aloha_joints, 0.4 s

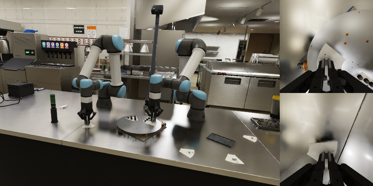R joints -9 10 132 142 90 -24, 491 -350 30, 0 0 -100, 27 -96 0, 7. L joints 26 8 123 131 90 -135, 409 100 86, 0 0 -100, 32 -95 0, 7. Camera 1476 231 532, -95 -21 -25, -23 97 5
[0.455, 0.141, 2.148, 2.287, 1.570, -2.364, 0.08, -0.153, 0.182, 2.304, 2.484, 1.570, -0.423, 0.08]

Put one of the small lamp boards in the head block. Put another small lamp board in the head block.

[0.454, 0.144, 2.154, 2.299, 1.568, -2.365, 0.05, -0.153, 0.182, 2.304, 2.484, 1.570, -0.423, 0.05]
